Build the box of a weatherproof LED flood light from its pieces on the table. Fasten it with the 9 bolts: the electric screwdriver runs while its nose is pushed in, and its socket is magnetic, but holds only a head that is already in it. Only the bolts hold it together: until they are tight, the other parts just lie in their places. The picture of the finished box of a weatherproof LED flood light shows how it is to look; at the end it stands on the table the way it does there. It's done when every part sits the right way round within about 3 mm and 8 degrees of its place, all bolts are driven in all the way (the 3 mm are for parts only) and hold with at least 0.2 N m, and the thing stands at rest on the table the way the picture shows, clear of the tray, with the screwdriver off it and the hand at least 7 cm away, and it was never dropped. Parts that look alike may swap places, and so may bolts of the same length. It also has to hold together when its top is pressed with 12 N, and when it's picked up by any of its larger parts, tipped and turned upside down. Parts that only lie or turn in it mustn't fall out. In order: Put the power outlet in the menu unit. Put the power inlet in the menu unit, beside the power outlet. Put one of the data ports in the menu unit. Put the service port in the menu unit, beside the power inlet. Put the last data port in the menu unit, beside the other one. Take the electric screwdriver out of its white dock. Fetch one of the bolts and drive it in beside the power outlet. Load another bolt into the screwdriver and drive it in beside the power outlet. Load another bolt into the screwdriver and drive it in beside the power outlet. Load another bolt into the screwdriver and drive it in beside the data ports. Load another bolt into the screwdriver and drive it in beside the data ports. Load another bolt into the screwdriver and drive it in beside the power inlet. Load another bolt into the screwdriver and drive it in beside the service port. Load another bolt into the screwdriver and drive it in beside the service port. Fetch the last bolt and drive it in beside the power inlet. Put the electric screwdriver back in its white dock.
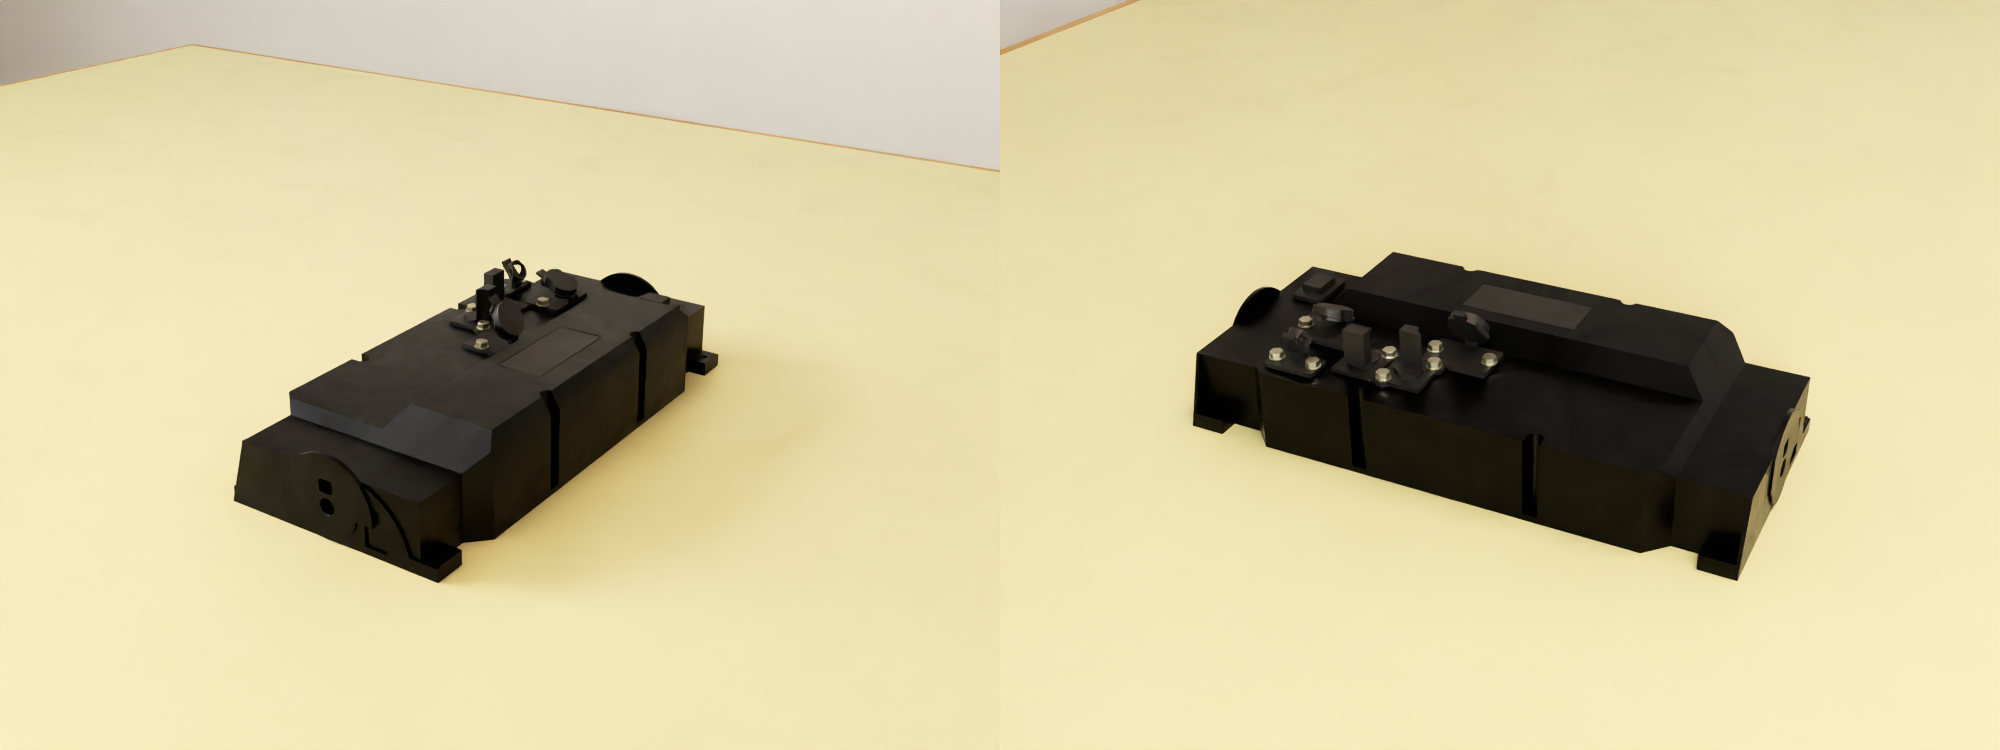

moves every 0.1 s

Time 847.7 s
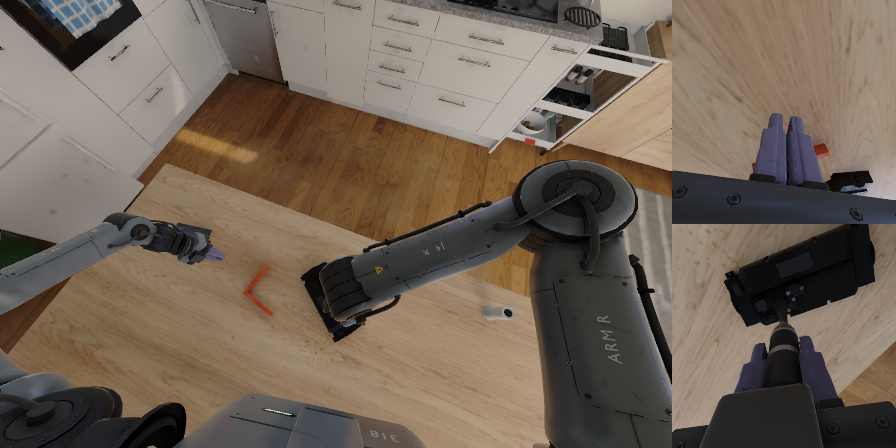C568 R504663256500600501464499593030e565561279 L392698299537593498572473563006e354586244 E510568

L454505519489476509500
L456505518490476509500
L459506517491477509500
L465509514493480508500
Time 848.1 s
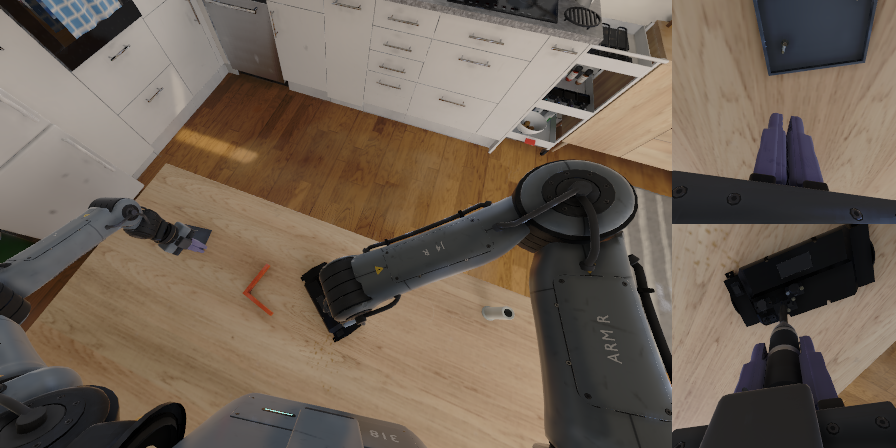C568 R503663256500600501464499593030e565561279 L372700307526596495546492588006e358591250 E510568

L475511511495485506500
L483512507497491505500
L492510503499496503500
L497507501
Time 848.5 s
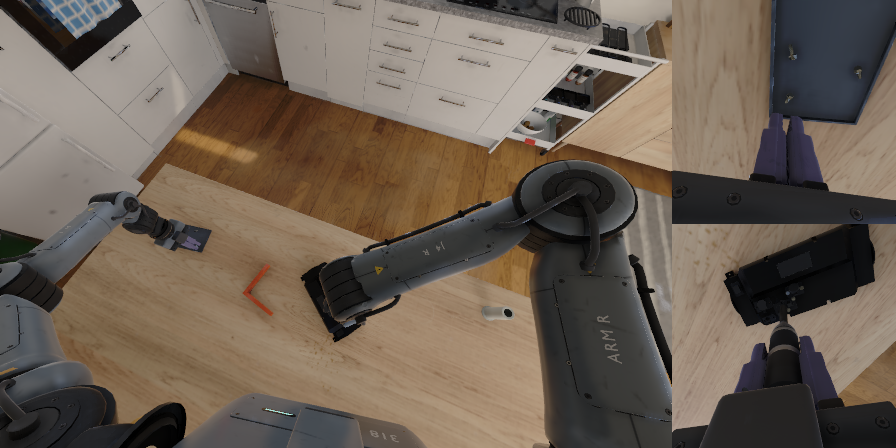C568 R504663256500600501464499593030e565561279 L365705310520598493532500595006e363596255 E510568

hold
hold
hold
hold
